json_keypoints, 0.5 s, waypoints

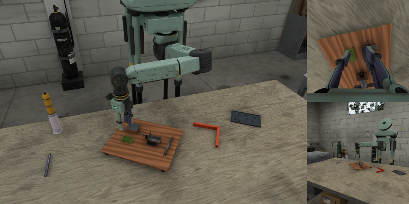R 587 -318 89, 0 0 -100, -66 75 0, 42. Base. Camera 1390 -403 779, -78 22 -58, 28 96 -1
{"arm": {"points": [586.9, -318.3, 209.4, 607.5, -341.0, 89.3, 566.4, -294.4, 89.5]}, "base": [0.0, 0.0, 0.000]}

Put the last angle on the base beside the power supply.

{"arm": {"points": [638.4, -436.9, 219.4, 640.8, -453.8, 99.4, 636.1, -419.7, 99.5]}, "base": [0.0, -0.1, 0.000]}
